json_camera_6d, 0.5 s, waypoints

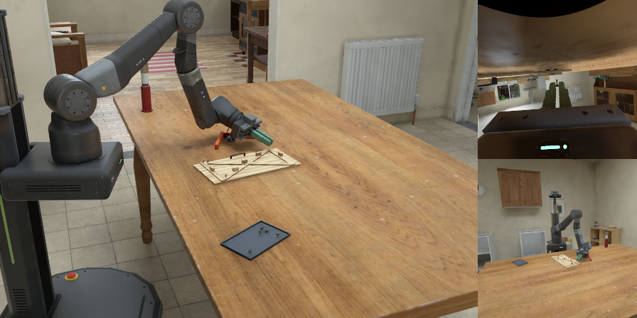R 100 -60 1726, 76 53 -37, 58 -32 75, 6. Base. Camera 1420, 0 -92 -39
{"arm": {"position": [0.100, -0.060, 1.726], "rotation": [-0.274, 0.788, 0.552, 0.584, -0.320, 0.746], "gripper": 0.006}, "base": [0.000, 0.000, 0.000]}

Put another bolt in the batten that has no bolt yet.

{"arm": {"position": [0.101, -0.053, 1.732], "rotation": [-0.273, 0.788, 0.551, 0.583, -0.320, 0.747], "gripper": 0.000}, "base": [0.000, 0.000, 0.000]}
